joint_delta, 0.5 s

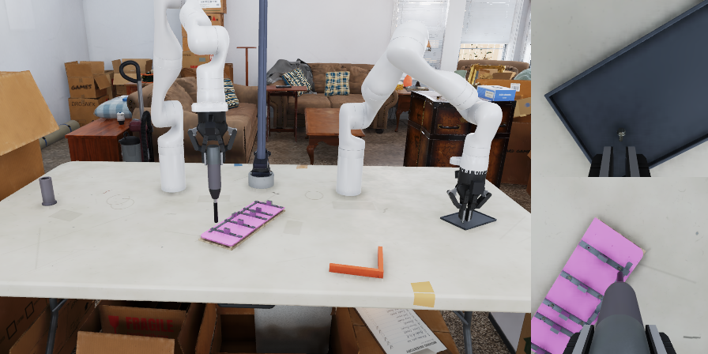R joints 32 21 3 93 -2 66 -23, 434 -108 241, -1 0 -100, 11 -99 -1, 38. L joints -11 52 62 113 -59 54 -77, 332 651 42, 0 0 -100, -2 100 0, 9. Camera 1581 91 585, -94 -4 -33, -5 100 0

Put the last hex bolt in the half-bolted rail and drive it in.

R500499500499500502500491 L493503490502495491526501
